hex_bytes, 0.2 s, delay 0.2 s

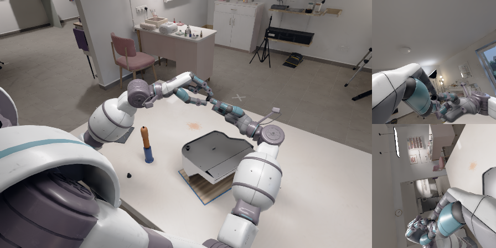R 97 457 699, -84 -53 7, -21 45 87, 0, tips 22 43 153, 24 71 155, 9 55 81. L 69 437 703, 83 56 -2, -53 77 -37, 9, tips 22 -37 153, 24 -76 155, 9 -55 80. Base. Camera 884, -1 63 78, 100 1 0

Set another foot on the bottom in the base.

800800800800800800F3F8057C58007FA83B7FF800800800800800800800800800FFF800800800800800800800800800800800800
